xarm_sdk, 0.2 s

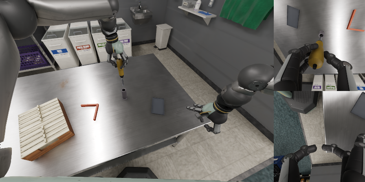R 371 -326 192, 0 0 -100, 95 31 0, 12, tips 0 -16 129, 23 101 131, 0 14 131, -23 103 129. L 673 118 327, 5 -8 -100, -11 99 -9, 30, tips 0 19 144, 23 -12 144, 0 -29 146, -23 -14 145. Base. Camera 134 0 703, 66 1 -75, 2 -100 0
right.set_servo_cartesian([370.8, -325.7, 192.4, 179.8, -0.2, 107.9])
right.set_gripper_position(79)
right.move_thumb(0.0, -15.7, 129.3)
right.move_index(23.0, 100.7, 131.0)
right.move_middle(0.0, 13.6, 130.5)
right.move_ring(-23.0, 102.6, 129.3)
left.set_servo_cartesian([672.6, 117.8, 326.5, -174.9, 2.3, -173.5])
left.set_gripper_position(203)
left.move_thumb(0.0, 18.9, 143.8)
left.move_index(23.0, -11.7, 144.1)
left.move_middle(0.0, -28.9, 146.0)
left.move_ring(-23.0, -13.9, 144.9)
base.move(0.0, 0.0, 0.0)

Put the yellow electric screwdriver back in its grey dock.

right.set_servo_cartesian([370.7, -325.8, 192.4, 179.8, -0.1, 107.9])
right.set_gripper_position(82)
right.move_thumb(0.0, -15.6, 129.3)
right.move_index(23.0, 102.7, 129.4)
right.move_middle(0.0, 13.7, 130.5)
right.move_ring(-23.0, 102.2, 129.8)
left.set_servo_cartesian([674.2, 117.6, 310.8, -175.0, 2.8, -184.5])
left.set_gripper_position(99)
left.move_thumb(0.0, -6.6, 131.5)
left.move_index(23.0, -8.6, 143.0)
left.move_middle(0.0, 4.6, 132.2)
left.move_ring(-23.0, -7.7, 142.7)
